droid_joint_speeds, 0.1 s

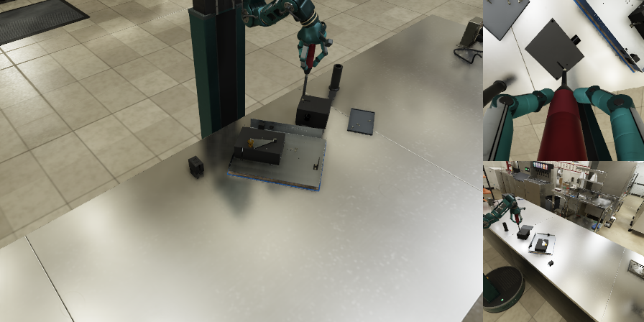R joints 11 1 126 34 -101 137, 394 3 233, 0 1 -100, -68 -73 0, 28, tips 0 -22 152, 20 12 151, -19 11 152. Torso joints 801. Base. Camera 1154 -1002 932, -54 48 -69, 67 74 0

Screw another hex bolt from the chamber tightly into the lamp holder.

[-0.01, -0.08, -0.14, -0.02, 0.19, -0.12, 0.91, 0.000, 0.000, 0.000, 0.000, 0.000, 0.000, 0.000, 0.000, 0.000, 0.000, 0.000, 0.000, 0.00]
